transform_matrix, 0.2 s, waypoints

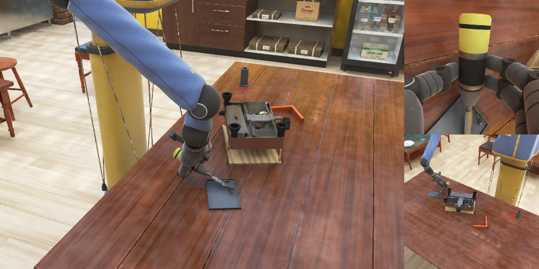R 484 -577 62, -25 57 -78, 31 81 49, 31, tips 0 -27 177, 15 26 178, -15 26 178. Base. Camera 874 -1565 757, -30 82 -48, 94 35 1
matrix: -0.918 0.307 -0.253 0.484 0.115 0.813 0.571 -0.577 0.381 0.495 -0.781 0.062; gripper: 0.031; thumb: 0.000 -0.027 0.177; index: 0.015 0.026 0.178; middle: -0.015 0.026 0.178
base: 0.000 0.000 0.000

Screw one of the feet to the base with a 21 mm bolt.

matrix: -0.915 0.327 -0.236 0.491 0.141 0.808 0.572 -0.575 0.378 0.489 -0.786 0.062; gripper: 0.016; thumb: 0.000 -0.006 0.169; index: 0.015 0.009 0.172; middle: -0.015 0.008 0.172
